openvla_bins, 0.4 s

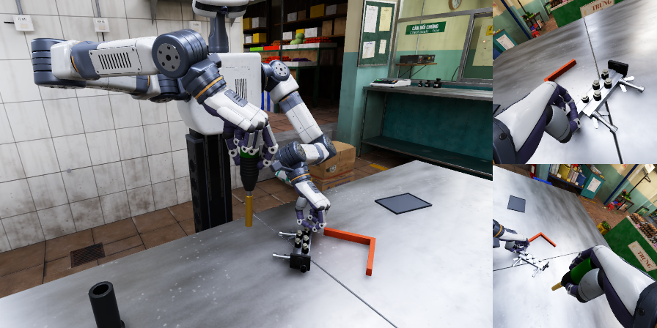R 5 -9 558, 5 90 44, 96 7 -26, 28, tips 14 26 124, 24 67 125, 6 71 125, -10 43 56, -22 42 51. L 173 187 815, -14 98 13, -76 -19 62, 0, tips 18 -42 103, 20 -52 105, 7 -45 63, -10 -43 56, -22 -41 51. Camera 474, -2 -94 -35

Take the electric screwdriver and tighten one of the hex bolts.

179 128 152 131 126 128 33 128 128 128 128 128 128 128 128 128 128 128 128 128 128 128 128 128 128 128 128 128 0 128 128 128 128 128 128 128 128 128 128 128 128 128 128 128
